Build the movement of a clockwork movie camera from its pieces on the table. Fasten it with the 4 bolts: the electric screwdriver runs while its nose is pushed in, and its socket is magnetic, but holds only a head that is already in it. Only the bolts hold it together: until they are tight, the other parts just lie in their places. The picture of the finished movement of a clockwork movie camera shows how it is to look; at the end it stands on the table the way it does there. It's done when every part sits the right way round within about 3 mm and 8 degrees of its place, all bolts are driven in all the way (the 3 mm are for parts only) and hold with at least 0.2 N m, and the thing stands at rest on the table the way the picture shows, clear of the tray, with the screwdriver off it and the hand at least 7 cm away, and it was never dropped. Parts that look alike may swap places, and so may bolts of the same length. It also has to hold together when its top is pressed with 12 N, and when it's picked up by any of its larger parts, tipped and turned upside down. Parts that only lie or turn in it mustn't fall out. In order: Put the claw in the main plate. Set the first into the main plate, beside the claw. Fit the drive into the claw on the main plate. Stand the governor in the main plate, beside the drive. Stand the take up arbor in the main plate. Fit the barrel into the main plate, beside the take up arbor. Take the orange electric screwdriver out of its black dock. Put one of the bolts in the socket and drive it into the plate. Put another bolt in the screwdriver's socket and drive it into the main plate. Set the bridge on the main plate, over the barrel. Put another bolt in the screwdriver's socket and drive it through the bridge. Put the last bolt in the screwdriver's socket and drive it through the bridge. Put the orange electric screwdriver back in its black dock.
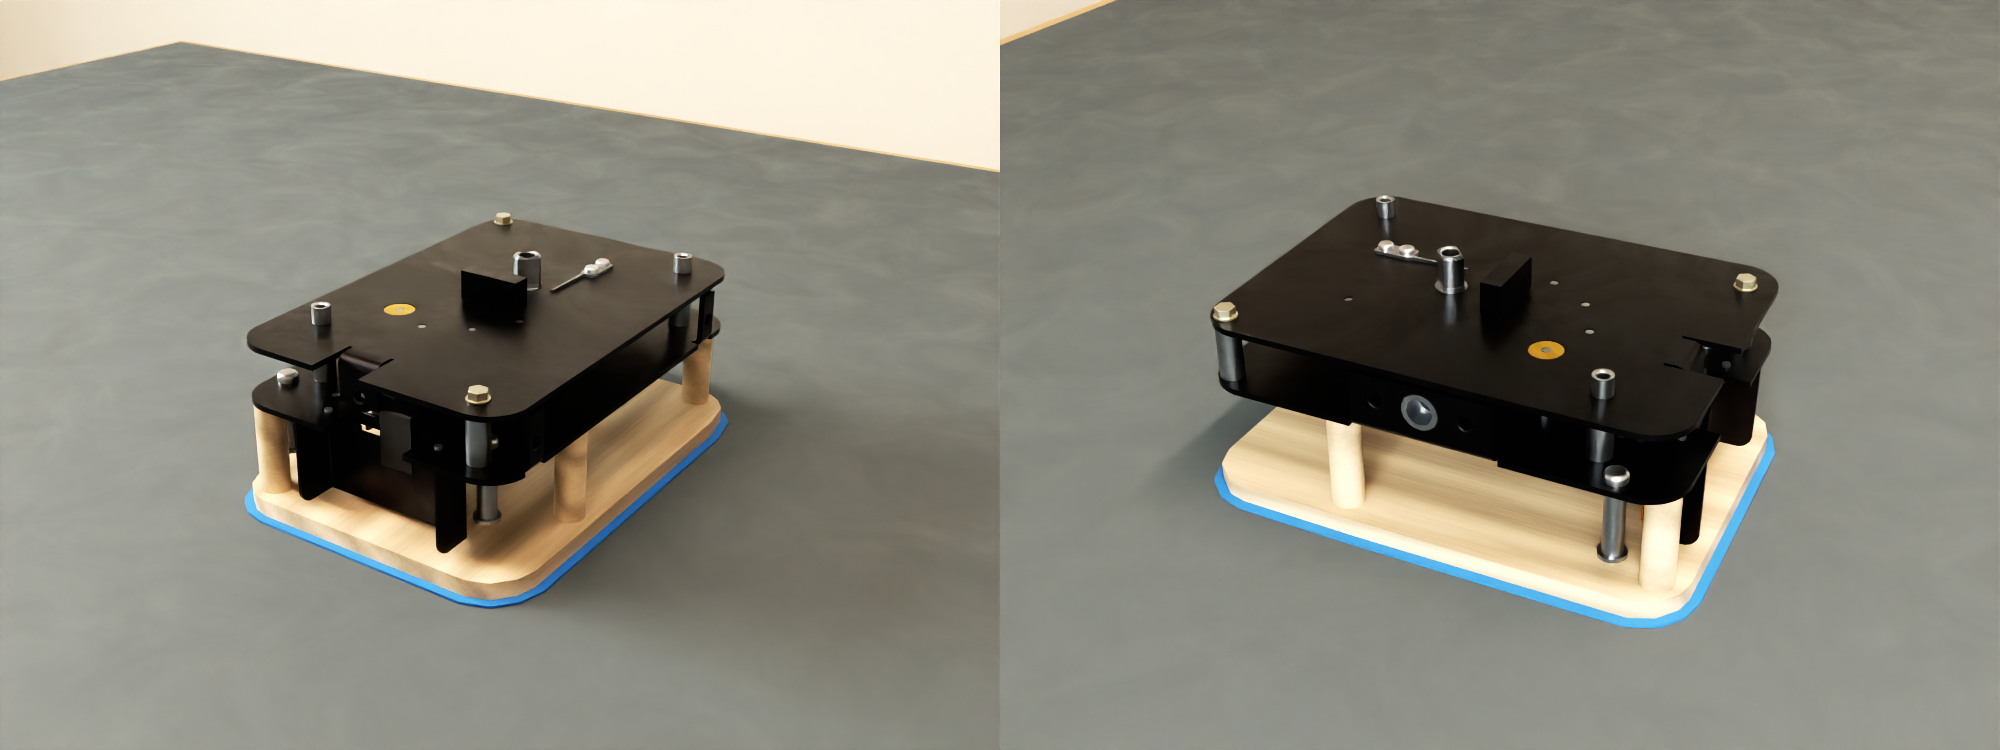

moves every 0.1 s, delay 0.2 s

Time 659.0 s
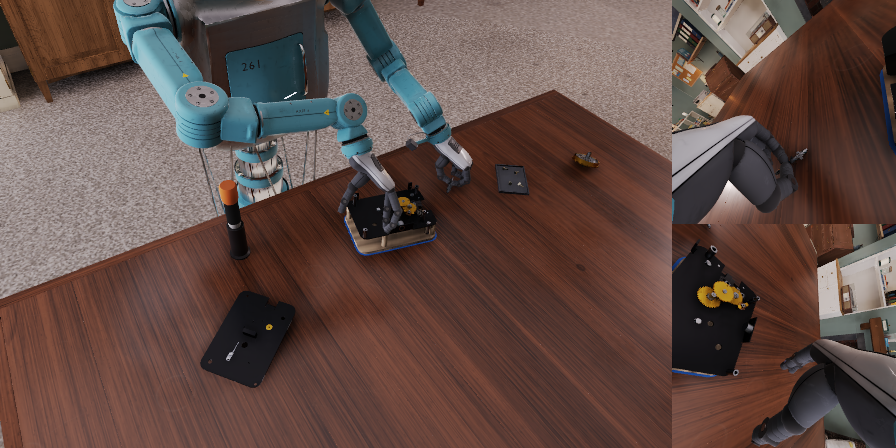C546 R516697449471588463592516465078t516502624i523593627m507597625e438638451 L579731514500600500409500542000t518462606i519447608m506456565e538688596

R485488505515504496500t500515500i500490500m500488500e478496489 L475475484493506512500
R485487504515505496500t500513500i500489500m500488500 L470476481492506513500
R485487504514505495500t500510500i500489500m500488500 L468478481491506514500
R484488504515505495500t500509500i500489500m500488500 L468481481490506514500
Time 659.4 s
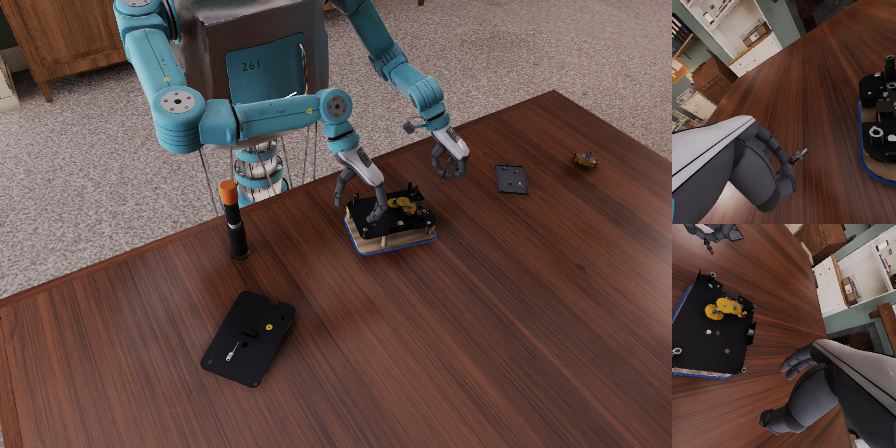C546 R510692452475596484591517463052t515517625i523585626m507583625e429637446 L570720508487599491413493549000t518462606i519447608m506456565e539688594

R484487503515505496500t500507500i500488500m500488500 L469483481490506514500
R484487504515505496500t500502500i500487500m500495500 L469485481490506514500
R484488504515505496500t500503500i500494500m500495500 L468486480490505514500
R485489503514505496500t500500499i500499500m500499500 L467488480490504515500
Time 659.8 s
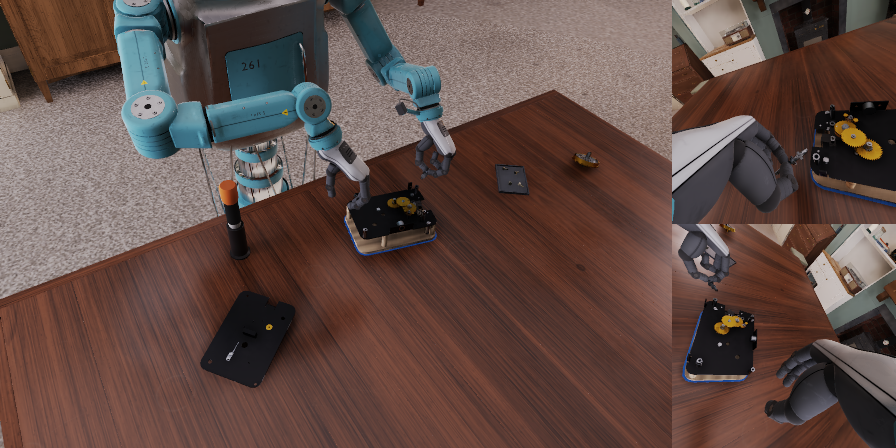C546 R503687454482598507590519460028t515527625i523572626m507568625e418638443 L555712499466592480420483558000t518462606i519447608m506456565e536690590

R486490503513505496500t500507498i500498499m500496499 L468489481490504515500
R489492503510503497500t501513496i500494498m500493498 L468490481490504514500
R492494502507502498500t501515496i499492498m499492497 L468491480490503514500
R496497501504501499500 L468492480490502515500
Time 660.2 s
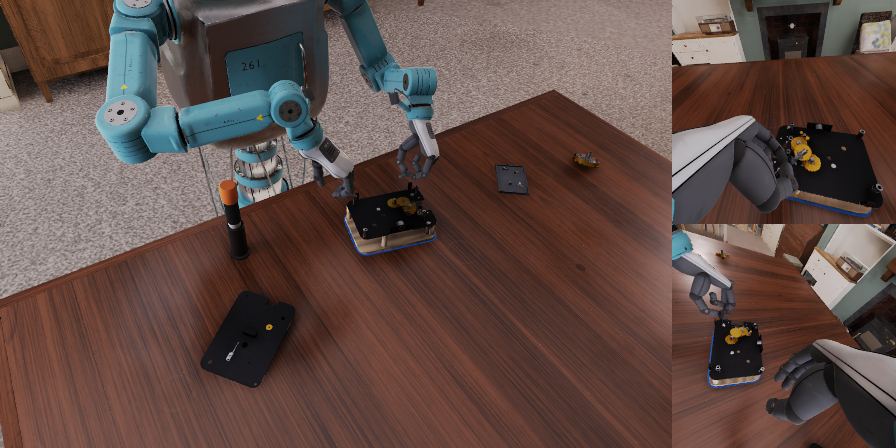C546 R497682457489595528588522458021t516530623i523566625m507565625e408639442 L540706490446578470429476566000t518462606i519447608m506456565e530693586

Rt499491503i500503501m500504502 L467492480490502515500
L467493480491502515500
R500500500 L468494480491502515500e486505494
L467495480490501515500e494502499
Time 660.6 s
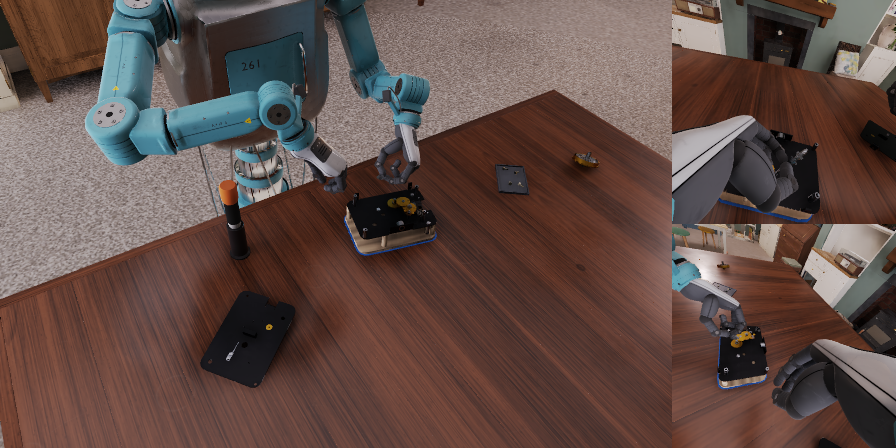C546 R496681457491594533588523458009t516537622i523562624m506561624e407639442 L525702481429559462437472573000t518462606i519447608m506456565e522696581

L466497480490501516500e498501501
L466500480491500516500e499500500
L466502480491500515500e499500498
L468504480492500515500e498501495
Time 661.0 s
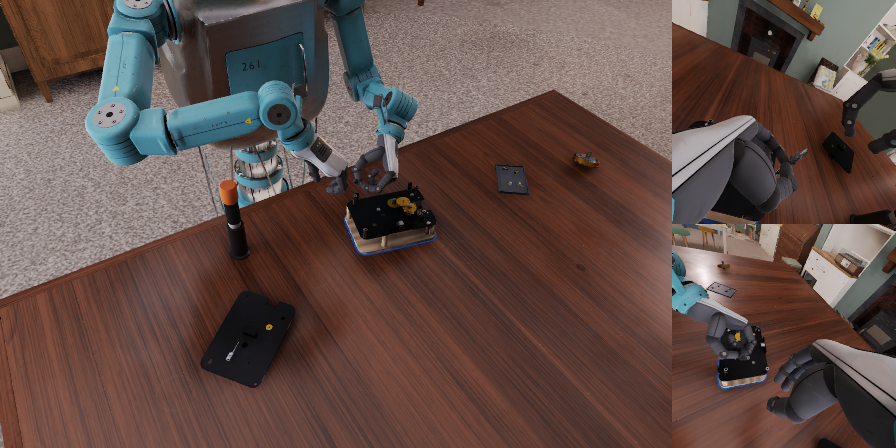C546 R496681457491594532588523458020t515529624i523565625m506564625e407639442 L510699472417535457446468578000t518462606i519448608m506456565e521696580

R500500500 L471504482493499514500e496501493
L478503486495499510500e497501494
L485502491496499507500
L492502496e500500498
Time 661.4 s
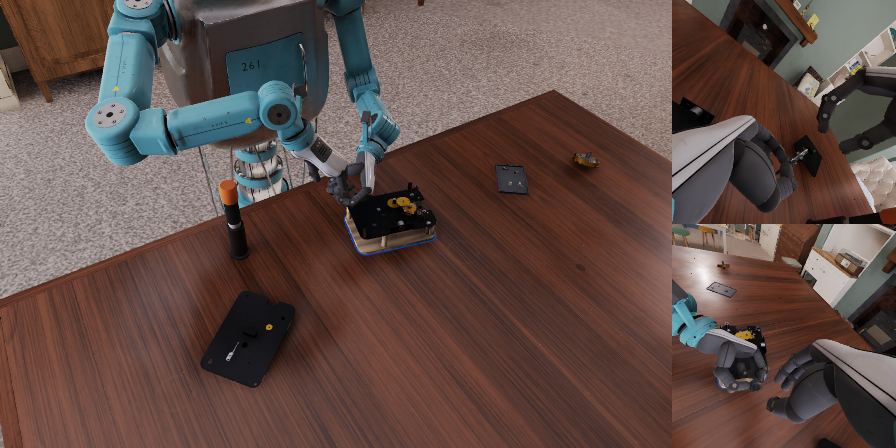C546 R496681457491594532588523458021t515529624i523565625m506564625e407639442 L497700464412512454452466581000t518462606i519448608m506456565e519697578

hold
hold
Li501504498
Lt500498499
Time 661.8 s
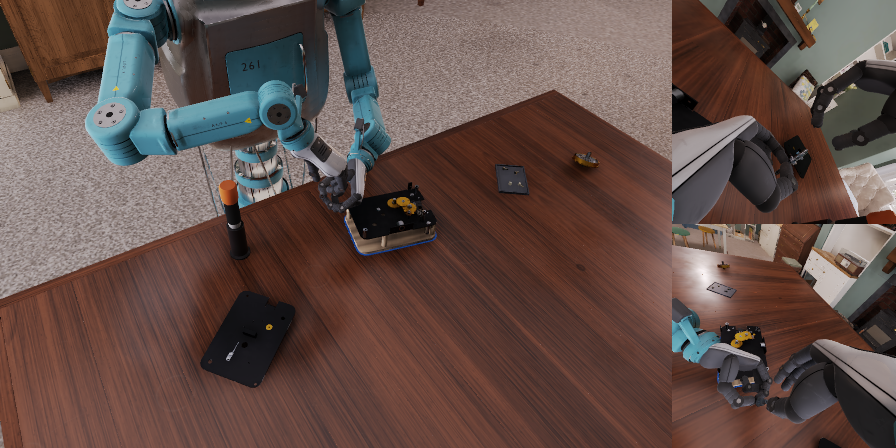C546 R496681457491594532588523458021t515529624i523565625m506564625e407639442 L494700462412507453453466582000t518462606i519448608m506456565e519697577

L500500500
hold
hold
Lt500497499
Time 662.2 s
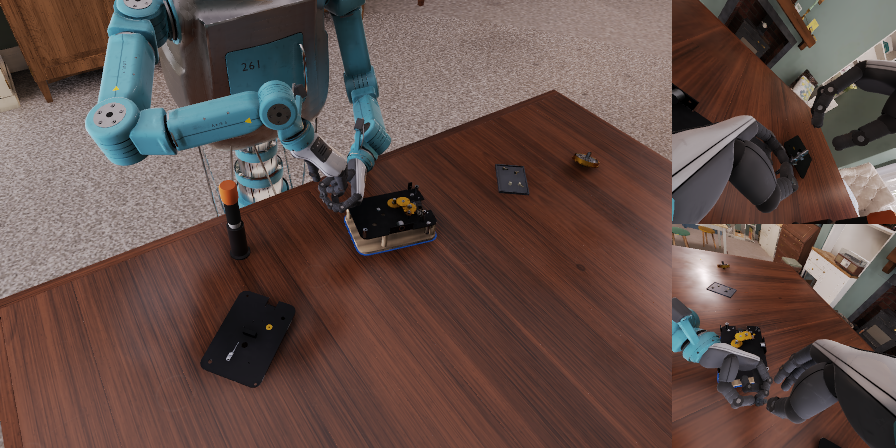C546 R496681457491594532588523458021t515529624i523565625m506564625e407639442 L494700462412507453453466582000t518462606i520448608m506456565e519697577

hold
hold
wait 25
R499502500501501499500
R498505501502500497500
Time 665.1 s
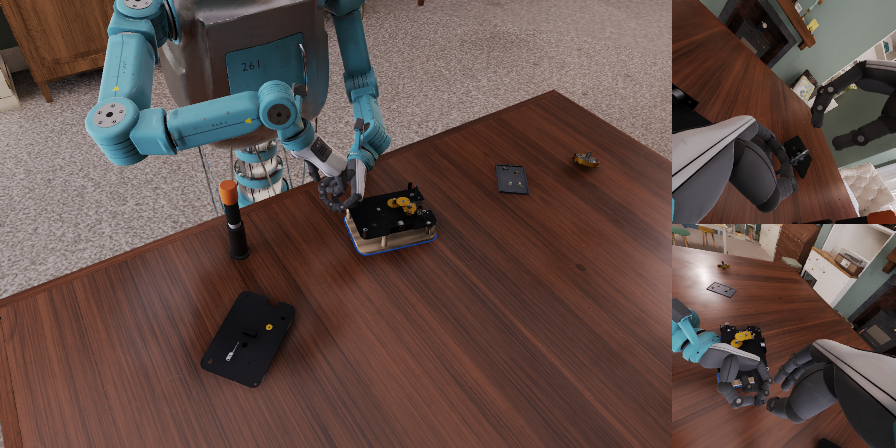C546 R496681457491594532588523458021t515529624i523565625m506564625e407639442 L494700462412507453453466582000t518462606i520448608m506456565e519697577

R496509502503500494500
R494514502505500491500
R494516502505500491500
R495514503504500493500
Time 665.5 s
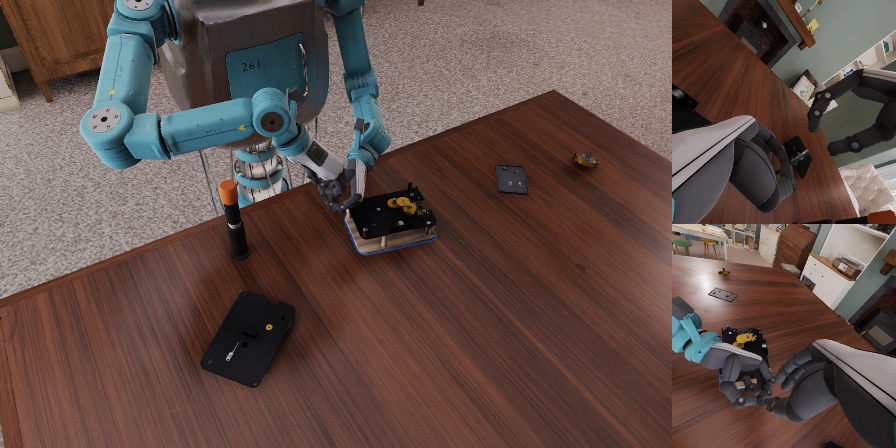C546 R495685458499593537589517459021t515529624i523565625m506564625e401644443 L494700462412507453453466582000t518462606i520448608m506456565e519697577

R497512503502500495500
R499510503501500497500
R500509504501500499500
R500508504
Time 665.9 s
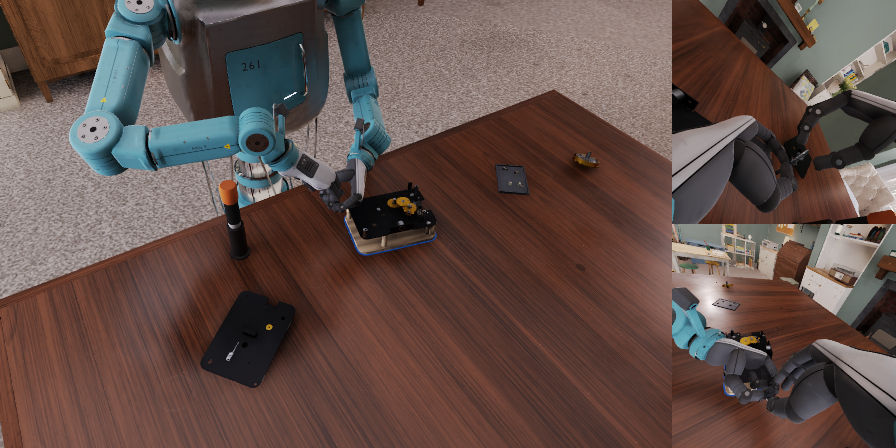C546 R493690460506591541591512460021t515529624i523565625m506564625e396648445 L494700462412507453453466582000t518462606i520448608m506456565e519697577

R500506503
hold
hold
R501500500
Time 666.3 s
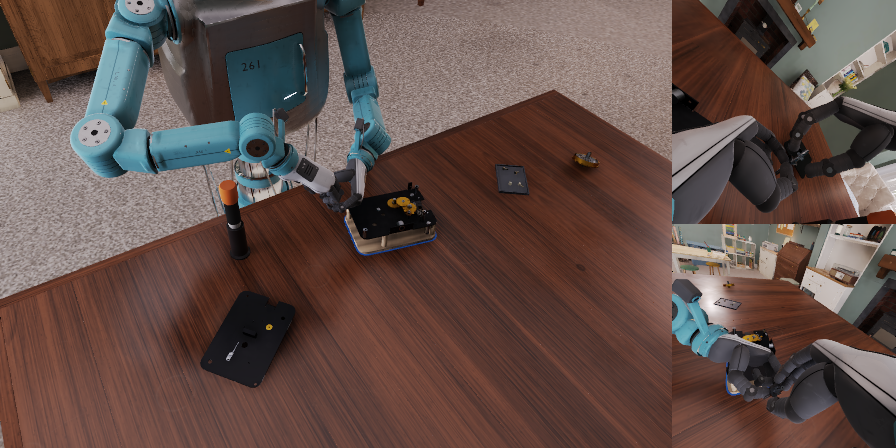C546 R493692461506591541591512460021t515529624i523565625m506564625e396650445 L494700462412507453453466582000t518462606i520448608m506456565e519697577

hold
R500500500e501515506
hold
hold
hold
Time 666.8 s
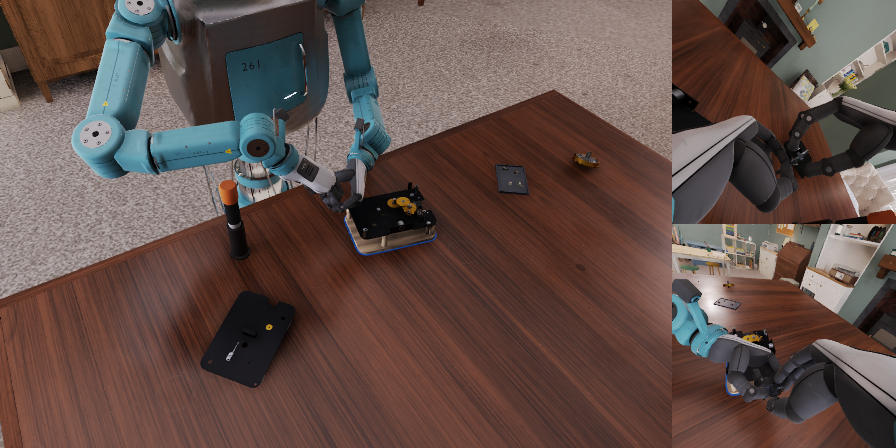C546 R494692461506591541591512460021t515529624i523565625m506564625e396654447 L494700462412507453453466582000t518462606i520448608m506456565e519697577

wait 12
Rt500503500i501499500m500497500
Rt500506500i501496500m500495500
Rm500495500
Rt500505500i500496500m500494500
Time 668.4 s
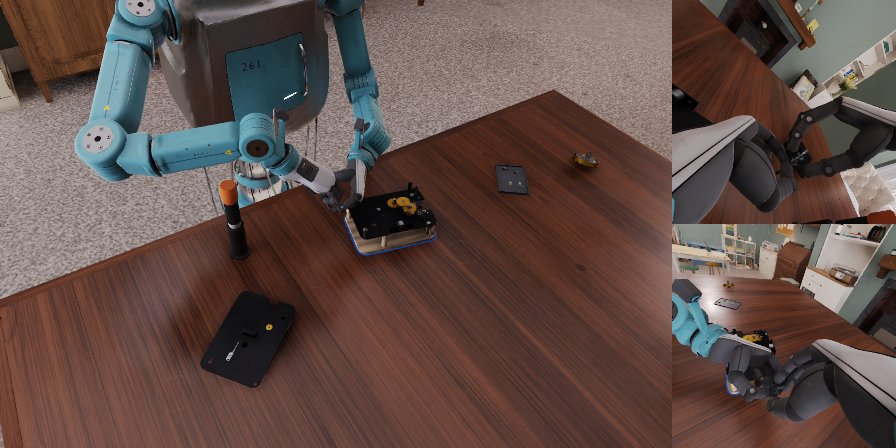C546 R494692461506591541591512460017t515531625i524564625m506562626e396654447 L494700462412507453453466582000t518462606i520448608m506456565e519697577

Rt500505500i500496500m500494500
Rt500505500i500496500m500494500
Rt500505500i500496501m500494500
Rt500500499i500495500m500500499
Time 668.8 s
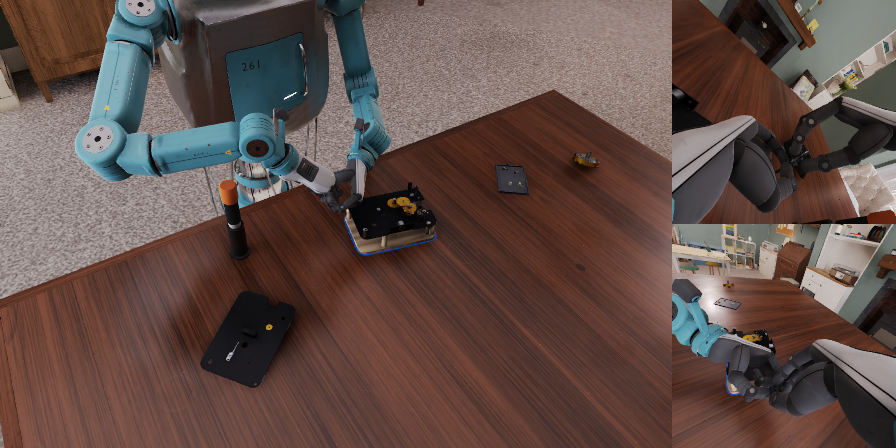C546 R494692461506591541591512460006t515537625i524559625m506556626e396654447 L494700462412507453453466582000t518462606i520448608m506456565e519697577

Rt500499499i499494500
Rt500505498i499498499m500496498
Rt500510498i499498499m500494499
Ri499499499 Lt501497499
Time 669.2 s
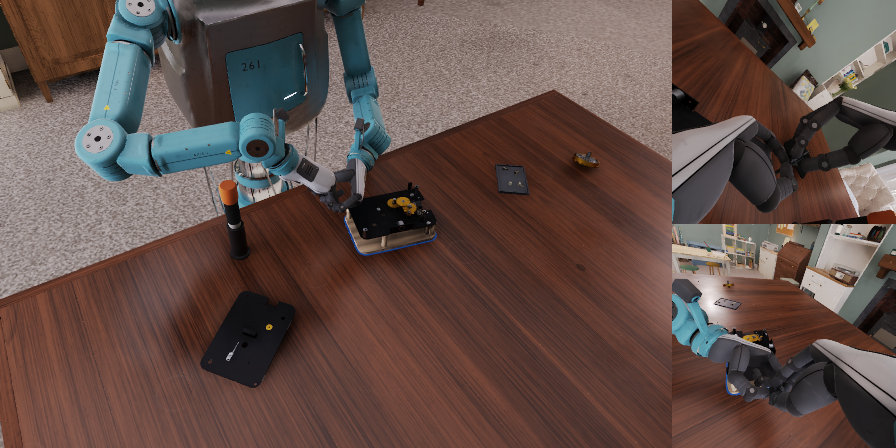C546 R494692461506591541591512460004t515536624i524555626m506556625e396654447 L494700462412507453453466582000t518462606i520448608m506456565e519697577

hold
Ri499497499
hold
Rt500507498 Lt500498499i500502498
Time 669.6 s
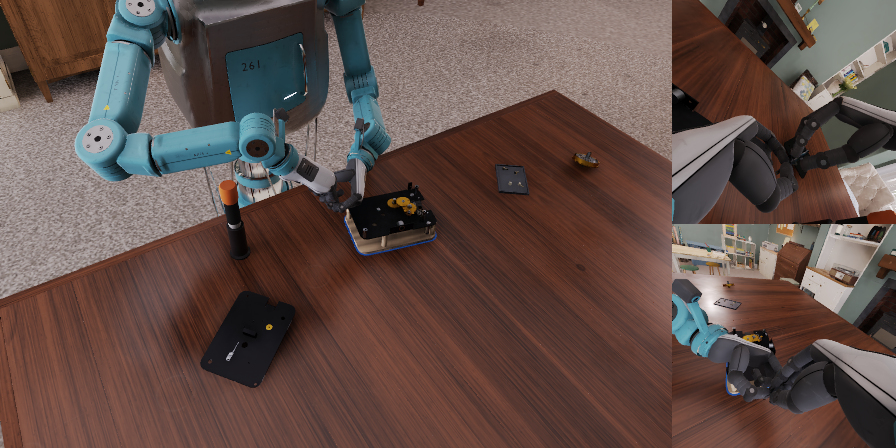C546 R494692461506591541591512460002t515538625i524557626m507554626e396654447 L494700462412507453453466582000t518462606i520448608m506456565e519697577

Lt500499500i500501500
Lt500501500i500499500
Lt500502500i500498500
Lt500503500i500497500
Lt500503500i500497500
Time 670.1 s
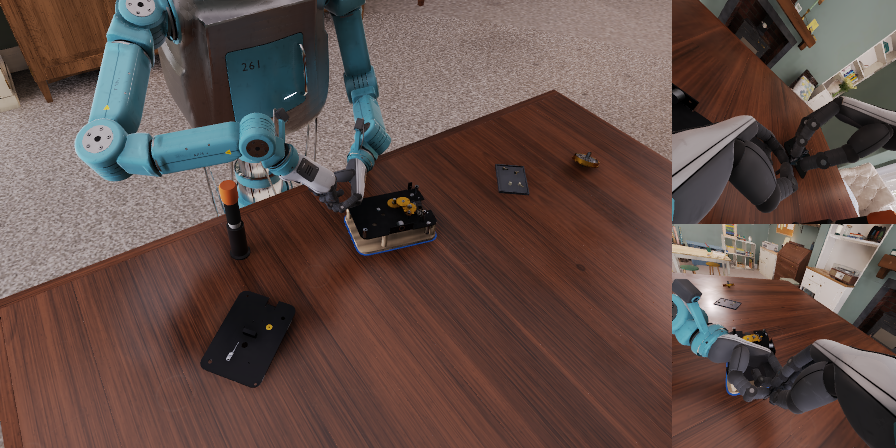C546 R493692461506591541591512460002t515538625i524557626m507554626e396654447 L494700462412507453453466582000t518463606i520448608m506456565e519697577

Lt500506501i499493500m500500502
Lm500501505
Lt500502500m500500506
Lt500499500i499498500m500500506
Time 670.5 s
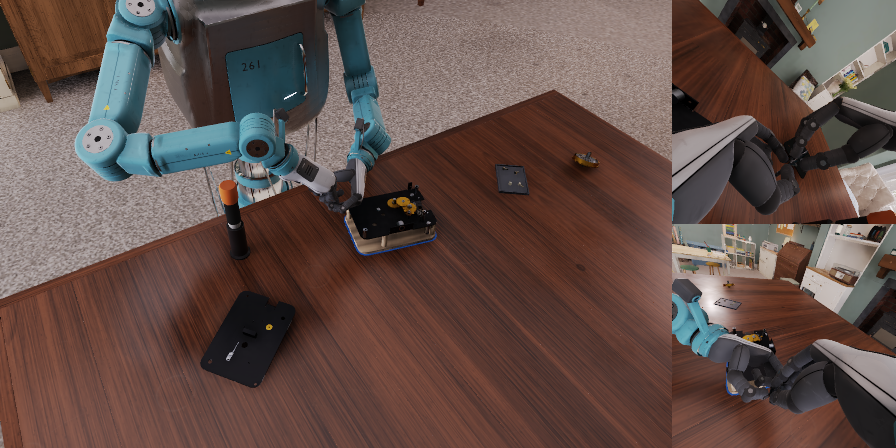C546 R493692461506591541591512460002t515538625i524557626m507554627e396654447 L494700462412507453453466582003t518467607i519442608m506456566e519697577

Lm500500504
Lm500500503
hold
hold
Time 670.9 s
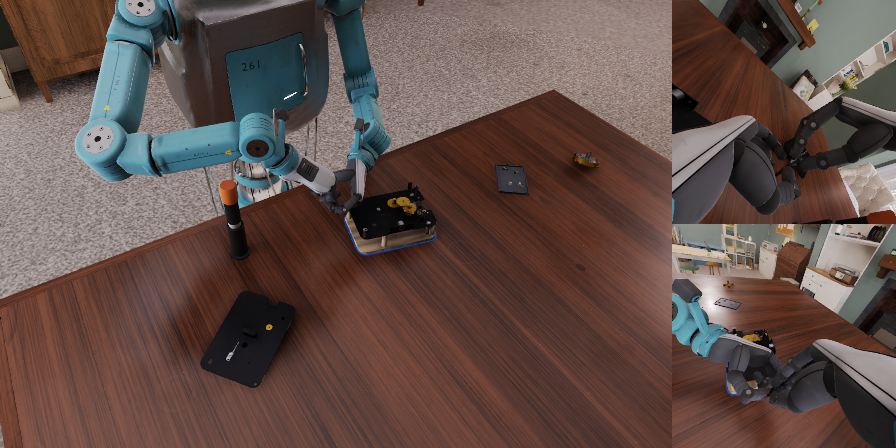C546 R494692461506591541591512460002t515538625i524557626m507554627e396654447 L494700462412507453453466582005t518468607i518439608m507456573e519697577

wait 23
Rm499495497
hold
hold
Rm500496498
hold
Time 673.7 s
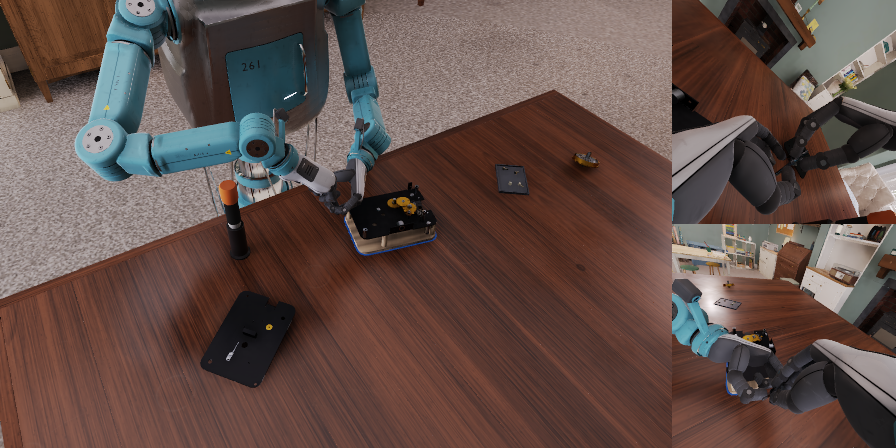C546 R494692461506591541591512460002t515538625i524557626m506553626e396654447 L494700462412507453453466582005t518467607i518439608m507456574e519697577

Rm500497499 L502500501
L508500504
L515499507499501499500
Rm500496498 L522498508498502496500
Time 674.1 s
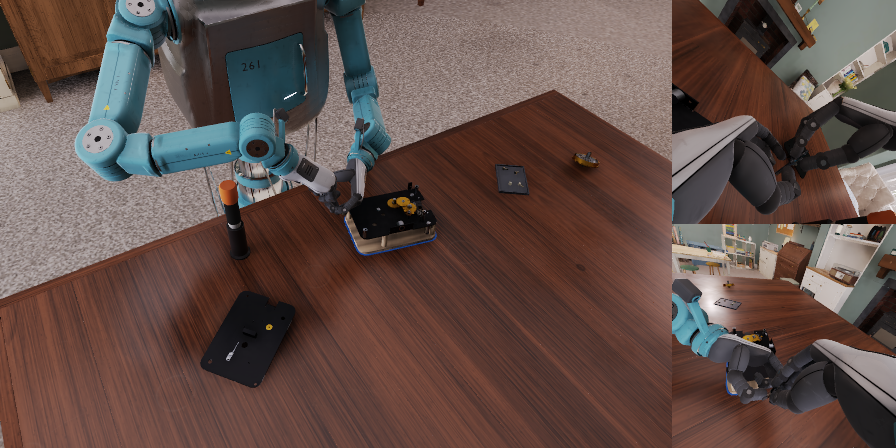C546 R493692461506591541591512460002t515538625i524557626m506554626e396654447 L494700462412508453453467582005t518467607i518439608m507456574e520697578

L525498506497502493500
L522499501495503488500
L518500498493504485500
L516500496493505484500
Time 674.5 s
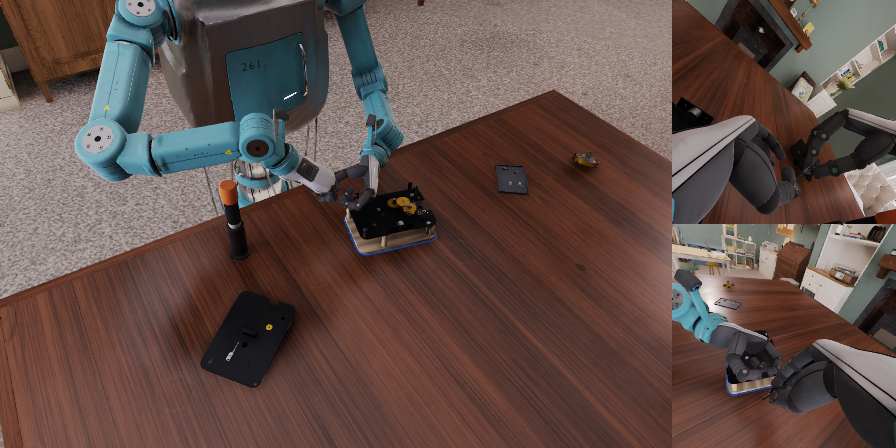C546 R494692461506591541591512460002t515538625i524557626m506554626e396654447 L504700465412513455453473584005t518467607i518439608m507456574e528694580

L516500496493505483500
L516500496493504483500
L516500495493504484500
L516500495493504484500
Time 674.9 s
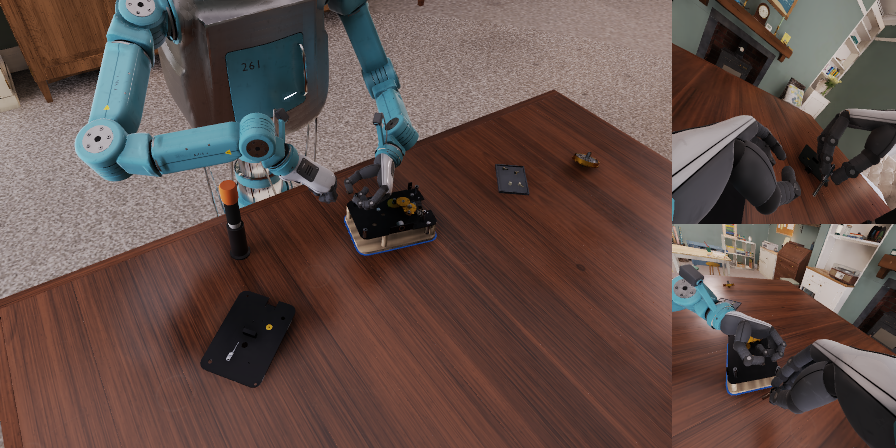C546 R494692461506591541591512460002t515538625i524557626m506554626e396654447 L511700464414530459455494589005t518467607i518439608m507456574e535691577

R501501500 L516501496493504484500
R506503502498502501500 L515500497493505484500
R511505504495505502500 L516500496493505484500
R518507505492508503500 L516500496493504483500
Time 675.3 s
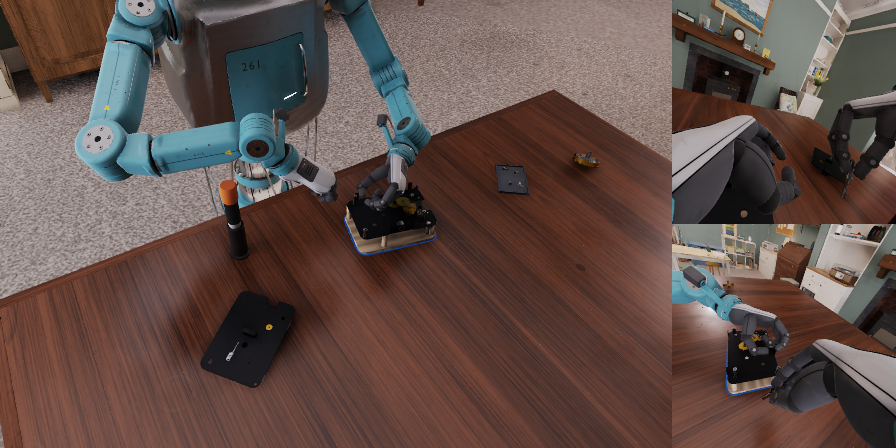C546 R494693461506591541590512459002t515538625i524557626m506554626e397654447 L518701462421546460462514591005t518467607i518439608m507456574e540689575

R523510505490510503500 L516500496493504483500
R527511506489511503500 L515501497493504484500
R528510507488511503500 L515501497493504484500
R527510507488511504500t499507498 L515501496493504484500
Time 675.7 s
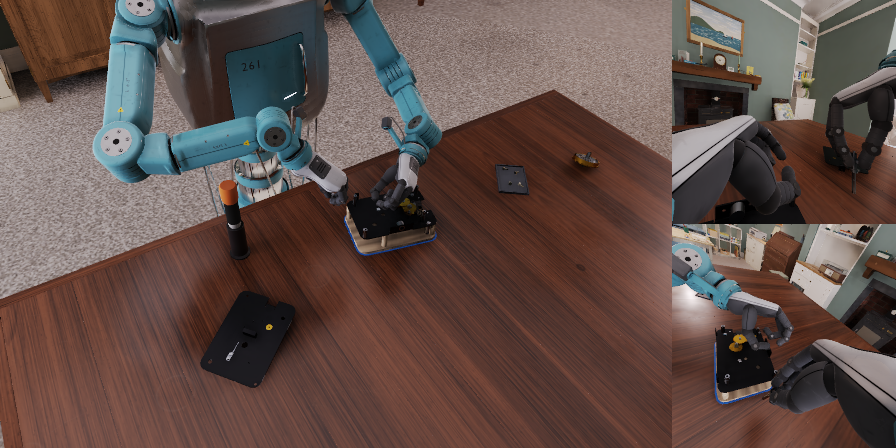C546 R502697463507596528584510447002t515538625i524557626m506554626e409656448 L525701460432560459474532591005t518467607i518439608m507456574e544686573

R526511506489511504500m500497499 L515500496493505484500
R526511506489511504500 L515501497493505483500
R526511506488511503500 L515500497493504483500
R525512506489511503500e539499519 L515501497493504484500
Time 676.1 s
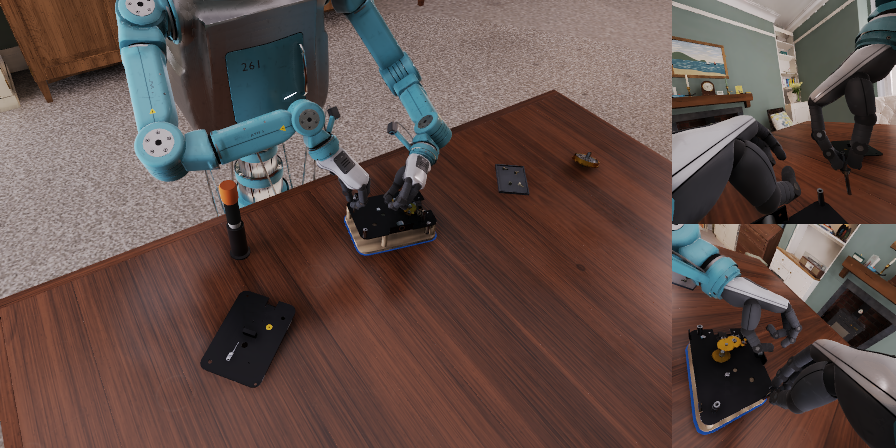C546 R514701465504599511574504433002t515538625i524557626m507554626e426659454 L532702459445571456490546588005t518467607i518439608m507456574e546684571

R521512506491509503500 L515501497493504484500
R512511503494505502500t500507498 L515501497493504484500
R504509502 L515501497493505483500
R500505501 L514501497493505483500
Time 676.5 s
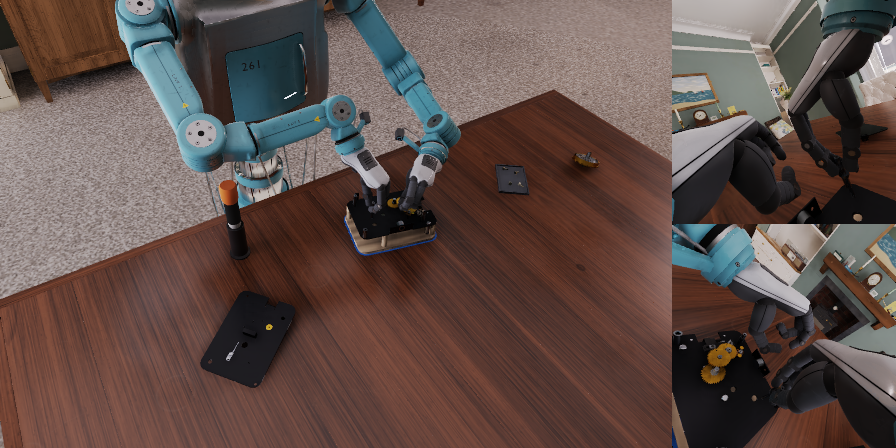C546 R524706467500600496563497423002t515538625i524557626m507554626e440659461 L539703457461578451508556583005t518467607i518439608m507456574e548683569

L514501497493504484500
L515501497493504484500
L516502497493504484500
L515502496493504484500
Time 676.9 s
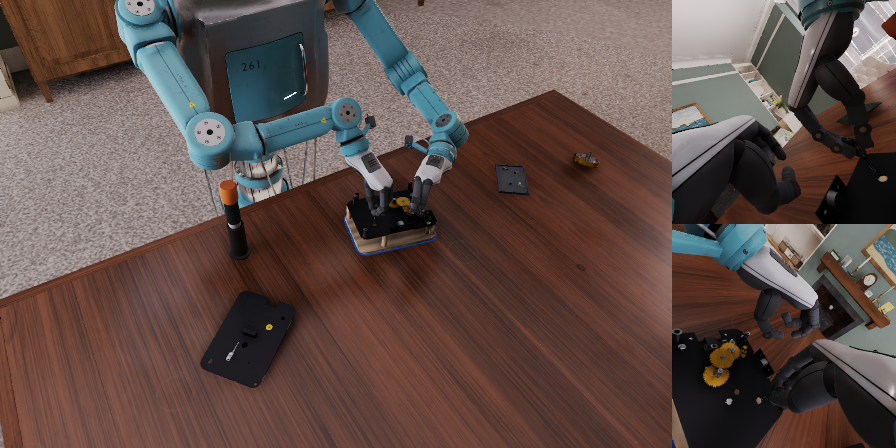C546 R524708467500600495563496422002t515538625i524557626m507554626e440660462 L546703456477580445528560575005t518467607i518439608m507456574e548682568

L515502497494504484500
Rm499496498 L514502497494504484500
L513502497494504485500
L510502498495503489500
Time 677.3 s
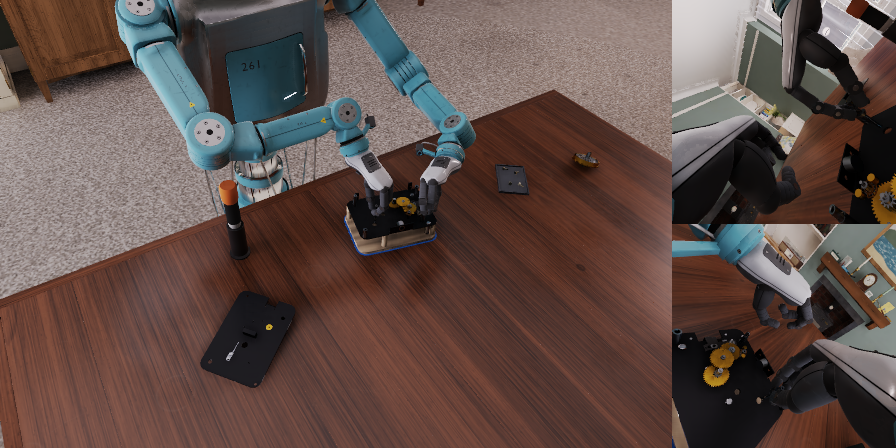C546 R524708467500600495563496422002t515538625i524557626m507554626e440660462 L554704454492578438547558567005t518467607i518439608m507456574e549681566

L506502500497502493500
L503501501
hold
hold
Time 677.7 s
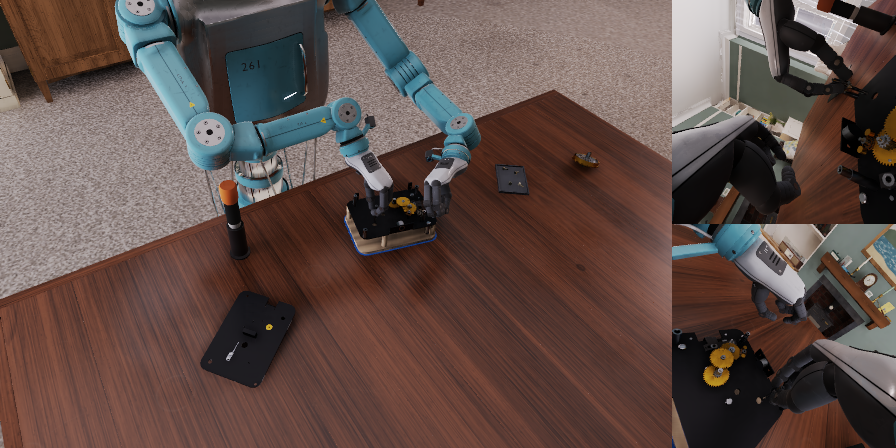C546 R524708467500600495563496422002t515539625i524557626m506554626e440660462 L557705453501574433558554561005t518467607i518439608m507456574e549681565

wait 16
Rm500497499
hold
Rt499506498
hold
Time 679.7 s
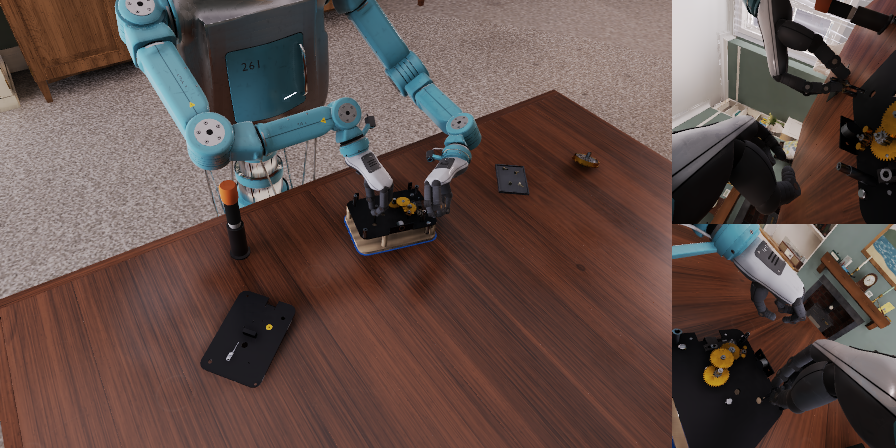C546 R524708467500600495563496422002t515539625i524557626m506554626e440660462 L558705453501574433558554561005t518467607i518439608m507456574e549681565

hold
hold
hold
hold
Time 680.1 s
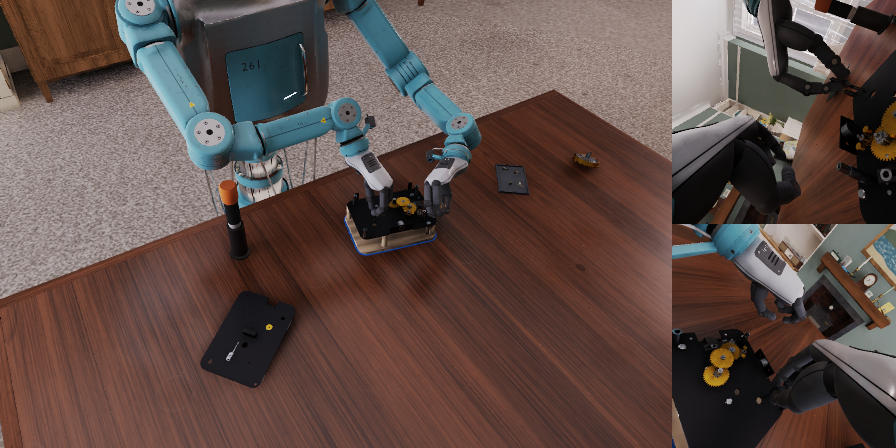C546 R524708467500600495563496422002t515539625i524557626m506554626e440660462 L558705453501574433558554561005t518467607i518439608m507456574e549681565

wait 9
R500502500500500499500t501507498m500495498
R499505500500500498500
R499508501
R499510501m500496498
R500511501
